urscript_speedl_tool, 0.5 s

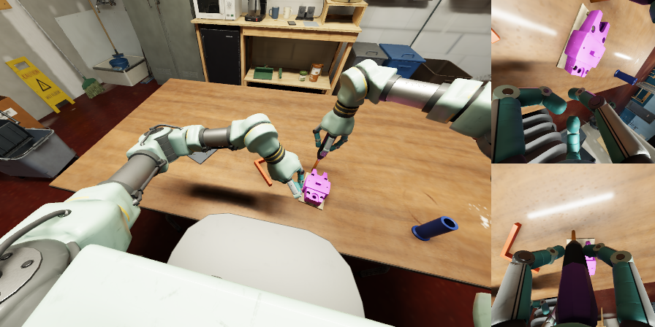R 283 426 414, 0 100 0, 55 0 -84, 32, tips 0 -23 145, 22 13 146, -20 12 145. L 169 452 275, 59 80 -13, 70 -43 57, 10, tips 0 -1 147, 16 -10 108, -17 -10 108. Base. Camera 562, 0 78 63, 100 0 0

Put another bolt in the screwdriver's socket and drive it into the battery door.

speedl(in_tool([0.000, 0.002, 0.021, 0.00, 0.00, 0.00]), a=5) # right
rq_move(199) # right
set_thumb([0.000, 0.000, 0.000]) # right
set_index([0.000, 0.000, 0.000]) # right
set_middle([0.001, -0.002, 0.000]) # right
speedl(in_tool([0.000, 0.000, 0.000, 0.00, 0.00, 0.00]), a=5) # left
rq_move(237) # left
set_thumb([0.000, 0.000, 0.000]) # left
set_index([0.000, 0.000, 0.000]) # left
set_middle([0.000, 0.000, 0.000]) # left
set_base([0.000, 0.000, 0.000])
